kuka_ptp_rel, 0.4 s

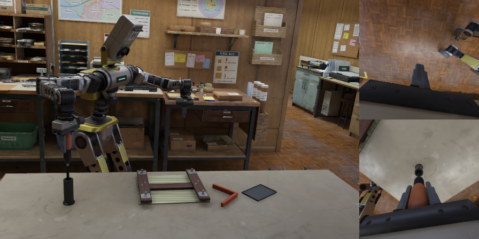R joints 64 101 -63 68 94 -93 -32, 254 -686 1006, -1 0 -100, 0 -100 0, 34. L joints 58 54 -55 109 -105 104 -20, 422 260 940, 0 0 -100, -92 -39 0, 0. Torso joints 423. Base. Camera 1077 -1728 1515, -31 91 -28, 94 34 6

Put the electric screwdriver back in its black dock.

R: PTP_REL {A1 -2.59, A2 -0.33, A3 -7.06, A4 0.03, A5 3.93, A6 8.79, A7 -0.45}
R: GRIP(24.7)
